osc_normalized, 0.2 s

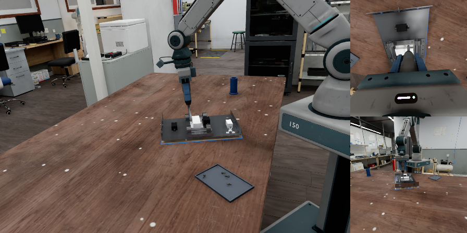R 318 -451 143, -5 7 -100, -51 -86 -3, 34. Base. Camera 864 394 497, -45 -80 -40, -85 52 -7

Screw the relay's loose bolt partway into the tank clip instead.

[-0.016, 0.021, 0.009, -0.053, -0.030, 0.001, 1.00, 0.000, 0.000, 0.000]
